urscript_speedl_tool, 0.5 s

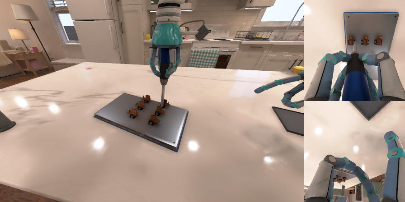R 384 174 232, -46 89 -4, -49 -29 -82, 0, tips 0 -5 110, 75 0 122, 0 5 110, -76 0 122. L 42 107 325, 1 100 -1, 33 -1 -94, 23, tips 0 20 121, 17 0 121, 0 -17 121, -20 0 122. Base. Camera 262, 0 56 83, 100 0 0

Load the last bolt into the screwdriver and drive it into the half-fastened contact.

speedl(in_tool([-0.089, 0.078, 0.056, -0.25, -0.46, -0.77]), a=5) # right
rq_move(255) # right
set_thumb([0.000, 0.000, 0.000]) # right
set_index([0.000, 0.000, 0.000]) # right
set_middle([0.000, 0.000, 0.000]) # right
set_ring([0.000, 0.000, 0.000]) # right
speedl(in_tool([0.001, 0.000, 0.002, 0.00, 0.00, 0.00]), a=5) # left
rq_move(237) # left
set_thumb([0.000, 0.000, 0.000]) # left
set_index([0.000, 0.000, 0.000]) # left
set_middle([0.000, 0.000, 0.000]) # left
set_ring([0.000, 0.000, 0.000]) # left
set_base([0.000, 0.000, 0.000])
